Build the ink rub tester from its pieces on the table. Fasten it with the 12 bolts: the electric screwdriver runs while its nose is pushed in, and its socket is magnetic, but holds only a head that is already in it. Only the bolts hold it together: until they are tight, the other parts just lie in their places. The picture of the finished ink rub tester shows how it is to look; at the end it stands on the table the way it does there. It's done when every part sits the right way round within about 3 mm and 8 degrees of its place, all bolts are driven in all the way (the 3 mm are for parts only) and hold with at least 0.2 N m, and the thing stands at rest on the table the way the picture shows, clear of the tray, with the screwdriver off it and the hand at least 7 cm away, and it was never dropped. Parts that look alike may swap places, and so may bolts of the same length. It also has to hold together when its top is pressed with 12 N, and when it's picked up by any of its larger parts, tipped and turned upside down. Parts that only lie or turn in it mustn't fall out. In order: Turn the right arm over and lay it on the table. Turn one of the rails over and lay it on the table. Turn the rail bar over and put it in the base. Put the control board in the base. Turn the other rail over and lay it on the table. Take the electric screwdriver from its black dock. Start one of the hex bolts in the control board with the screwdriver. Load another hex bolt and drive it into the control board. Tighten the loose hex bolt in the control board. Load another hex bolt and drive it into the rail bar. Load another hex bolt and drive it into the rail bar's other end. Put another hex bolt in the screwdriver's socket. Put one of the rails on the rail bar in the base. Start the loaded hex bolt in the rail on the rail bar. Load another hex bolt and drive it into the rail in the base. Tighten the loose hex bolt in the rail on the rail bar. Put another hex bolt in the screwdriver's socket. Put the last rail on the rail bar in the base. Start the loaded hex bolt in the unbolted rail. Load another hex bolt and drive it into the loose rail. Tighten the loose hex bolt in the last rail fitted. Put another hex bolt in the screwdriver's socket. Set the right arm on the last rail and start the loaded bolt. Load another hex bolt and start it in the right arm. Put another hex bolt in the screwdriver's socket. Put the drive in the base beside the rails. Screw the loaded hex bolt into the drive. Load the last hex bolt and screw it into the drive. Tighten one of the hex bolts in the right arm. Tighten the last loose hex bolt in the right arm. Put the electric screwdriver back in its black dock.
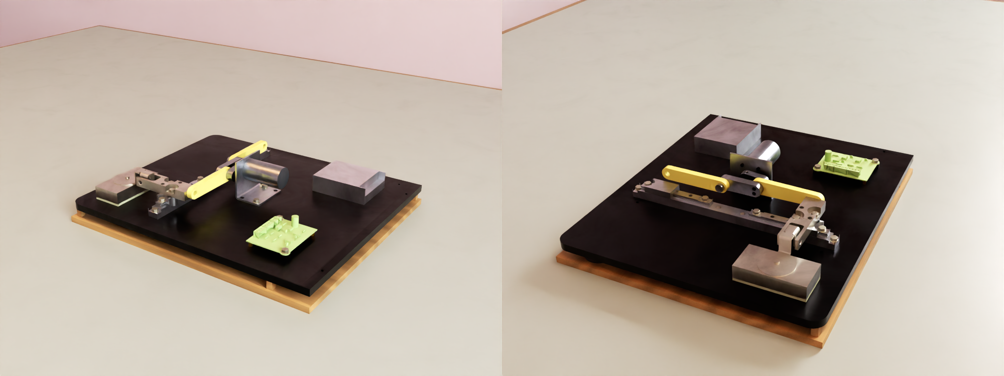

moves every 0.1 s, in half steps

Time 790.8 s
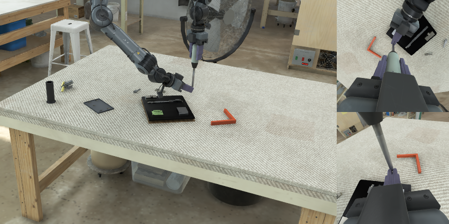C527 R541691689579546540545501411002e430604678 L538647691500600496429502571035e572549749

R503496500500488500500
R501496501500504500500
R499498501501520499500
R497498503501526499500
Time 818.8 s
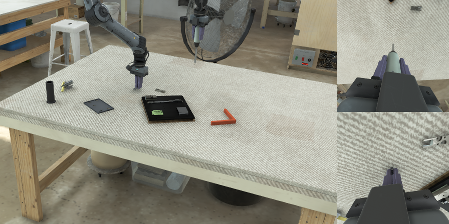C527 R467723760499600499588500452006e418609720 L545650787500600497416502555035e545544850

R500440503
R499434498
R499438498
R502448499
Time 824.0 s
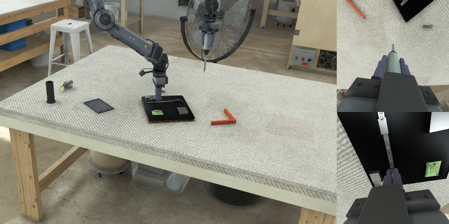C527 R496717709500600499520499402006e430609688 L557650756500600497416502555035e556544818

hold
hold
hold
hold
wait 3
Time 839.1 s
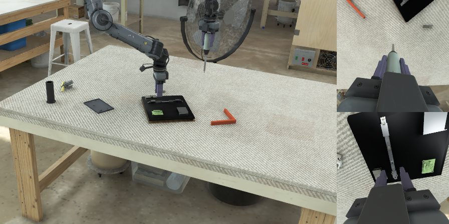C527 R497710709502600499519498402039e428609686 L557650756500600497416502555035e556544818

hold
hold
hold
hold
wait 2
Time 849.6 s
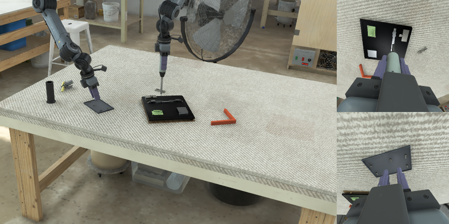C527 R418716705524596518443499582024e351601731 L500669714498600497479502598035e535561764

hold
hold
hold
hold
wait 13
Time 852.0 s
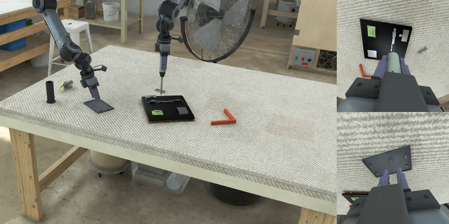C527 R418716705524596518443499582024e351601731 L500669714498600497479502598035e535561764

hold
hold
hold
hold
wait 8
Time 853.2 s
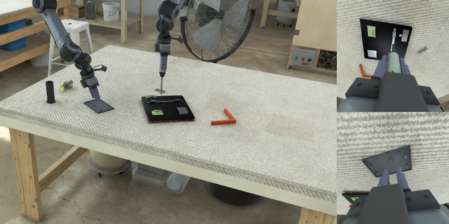C527 R418716705524596518443499582024e351601731 L500669714498600497479502598035e535561764

hold
hold
hold
hold
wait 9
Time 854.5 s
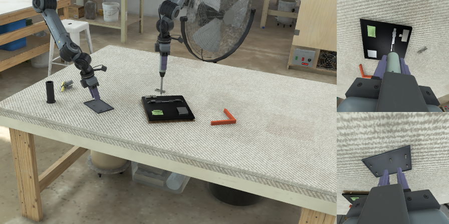C527 R418716705524596518443499582024e351601731 L500669714498600497479502598035e535561764

hold
hold
hold
hold
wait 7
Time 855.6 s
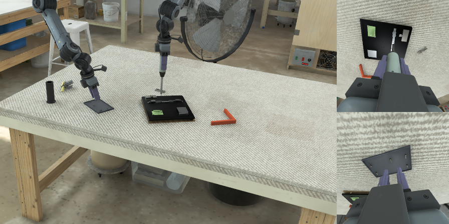C527 R418716705524596518443499582024e351601731 L500669714498600497479502598035e535561764

R499500498500500500493 L500500500
R499510498500496500500 L502508499
R497520500500494500485 L500516497
R499528498500492500500 L500522500
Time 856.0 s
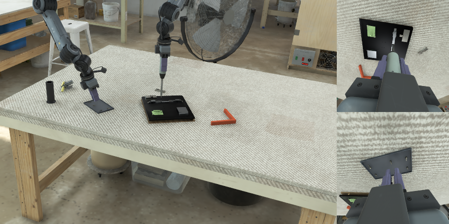C527 R418719705523596518441499581009e352602729 L500672713498600497479502598035e535562764

R500532497500490500500 L498526504
R500528497500492500500 L500522503
R500518500 L500512500
R500508500 L502504499
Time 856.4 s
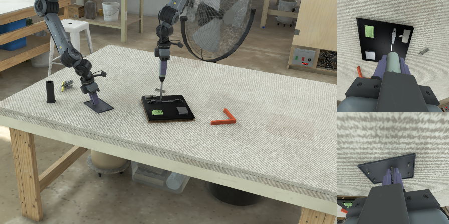C527 R417725705522596520437499578009e354605726 L500677714498600497479502598035e533565764

L500500500
hold
hold
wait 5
R501504502 L502500499
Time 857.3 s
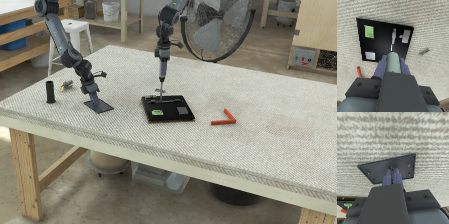C527 R418725705522596519437499578009e355605726 L500677714498600497479502598035e533566764

R501506502
R503506500 L502500499
R502504499 L502500499
R500504500 L500502500
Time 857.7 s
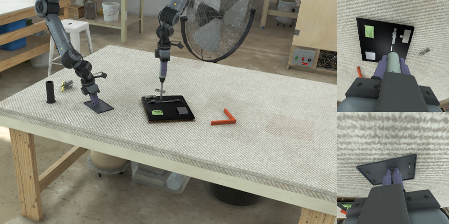C527 R418726705522596520437499578009e355605726 L501677714498600497479502598035e533566764

R500504500
R501504502
R501504502500500500491 L502498499
hold
hold
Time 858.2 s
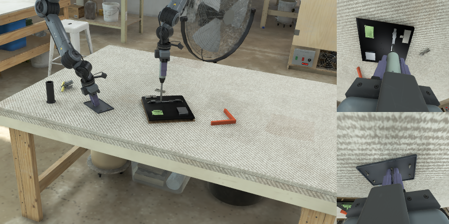C527 R418726705522596519437499578008e355605726 L500678714498600497479502598035e533566764

hold
hold
hold
hold
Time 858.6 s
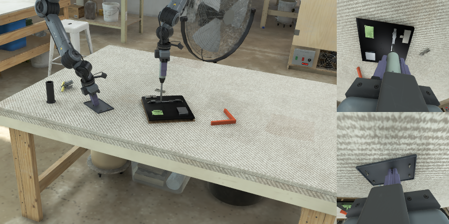C527 R418726705522596519437499578002e355605726 L500678714498600497479502598035e533566764

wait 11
L500500500
hold
L500502500
L502502499
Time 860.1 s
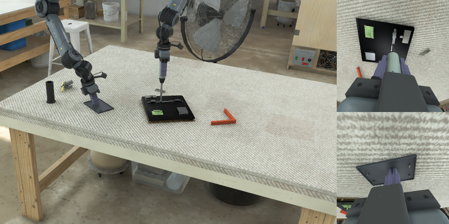C527 R418726705522596519437499578002e355605726 L500678714498600497479502598035e532566764

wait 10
L501498502
hold
hold
hold
L503500500
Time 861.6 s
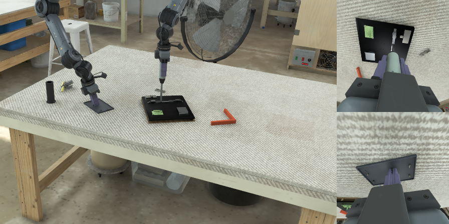C527 R418726705522596519437499578002e355605726 L500678714498600497479502598035e532567764

L503502500
hold
hold
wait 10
L500496500
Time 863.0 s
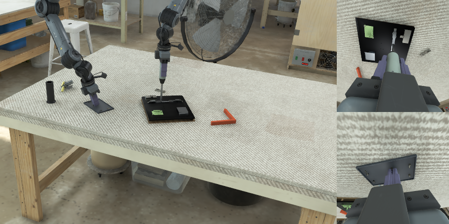C527 R418726705522596519437499578002e355605726 L501679714498600497479502598035e532567764

L498492501
hold
L503498500
hold
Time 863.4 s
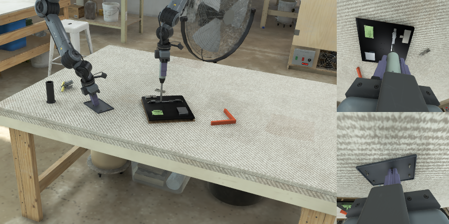C527 R418726705522596519437499578002e355605726 L500678714498600497479502598035e533566764

hold
L500502500
hold
hold
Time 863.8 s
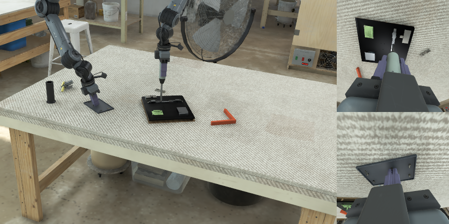C527 R418726705522596519437499578002e355605726 L500679714498600497479502598035e532567764

L502498499
hold
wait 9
L500500500
L500502500
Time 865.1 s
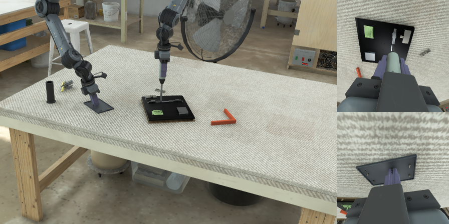C527 R418726705522596519437499578002e355605726 L500679714497600497479502598035e532567764

L500504500
L500506500
hold
L501504502
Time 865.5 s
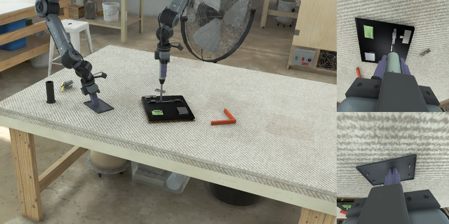C527 R418726705522596519437499578002e355605726 L500679713497600498479502598035e532567764

hold
L500506500
hold
hold
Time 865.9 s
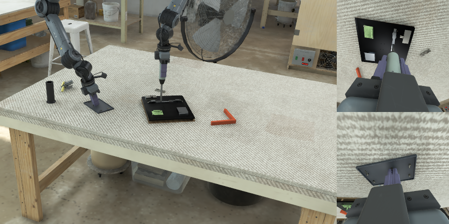C527 R418726705522596519437499578002e355605726 L500679713497600498479501598035e532567763

L501506502
hold
L501506502
L501506502
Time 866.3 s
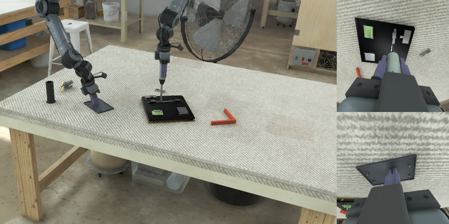C527 R418726705522596519437498578002e355605726 L500680713497600498479502598035e532567764

hold
hold
L500504503
hold
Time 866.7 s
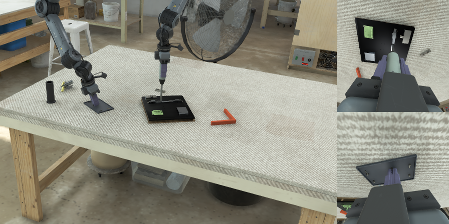C527 R418726705522596520437498578002e355605726 L500680714497600497479502598035e532567764

hold
hold
hold
hold
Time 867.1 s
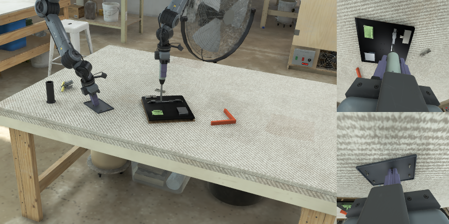C527 R418726705522596520437498578002e355605726 L500680714497600497479502598035e532567764

hold
hold
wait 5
L500500500
L500494500
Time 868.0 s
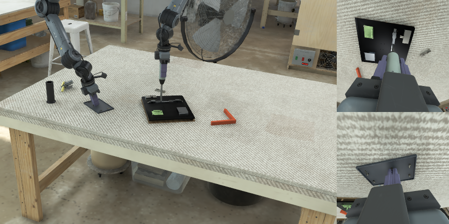C527 R418726705522596519437499578002e355605726 L500679714497600498479502598035e532567764

L501486502
L501474502
L503458500e512472496
L502454499
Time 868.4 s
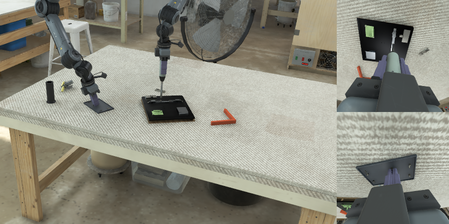C527 R418726705522596519437499578002e355605726 L500674714498600497479502598035e534564764

L500462500
L498474501
hold
L502496499
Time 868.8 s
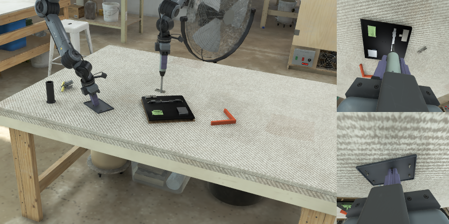C527 R418726705522596519437499578002e355605726 L500668714498600497479502598035e536560764

hold
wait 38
R500498500
R500486500e490496497
R504472499500498500500
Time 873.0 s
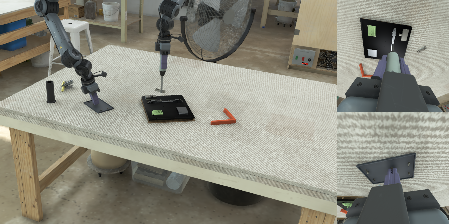C527 R418724705522596520437499578002e354605726 L500668714498600497479502598035e536561764

R512462499496494498500
R526464498489486495500
R548474498479472491500
R565484495469462485500
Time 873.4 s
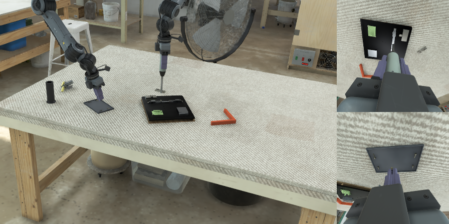C527 R426717704525596512426511566002e351603726 L500668714498600497479502598035e536561764

R574490493466458483500
R574490493464456484500
R575488495464456484500e509508469 L500498500
R575490495464456484500
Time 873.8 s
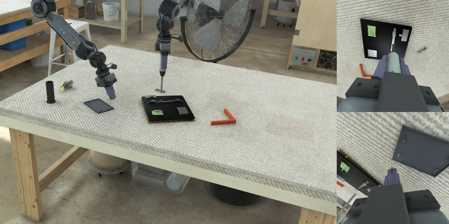C527 R442715703535594496412534532002e352604721 L500668714498600497479502598035e536561764

R579492493466456483500
R581490493466456483500
R581488496466456483500
R580486499465456486500
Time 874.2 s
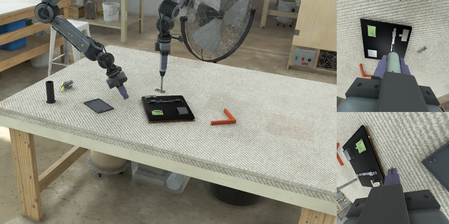C527 R460713701550586487413549490002e358608715 L500668714498600497479502598035e536560764

R580486499465458486500
R580486499466458483500 L500494500
R579486500466456483500 L499484498
R576486499466456483500 L499470498
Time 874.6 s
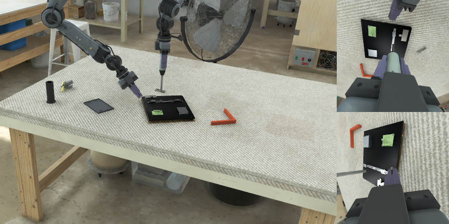C527 R478710700565575484429550450002e367612709 L500666714498600497479502598035e536560764

R578486498467456485500e546514457 L503454498502498499500
R579486500467456485500 L510448497502490499500
R579486500464456484500 L521452492500478500500
R575486505465456486500 L533462488500466500500
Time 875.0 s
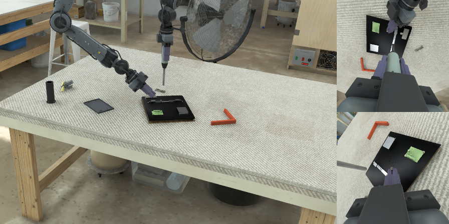C527 R496707700578562489458539418002e378615700 L503656712498600497467502595035e539555766

R575486505467456485500 L543468481500454500500
R574486503467456485500 L548470478500446500500
R572486505467456485500 L548470478500444500500
R569488507467458485500 L544472478500448500500e503488500
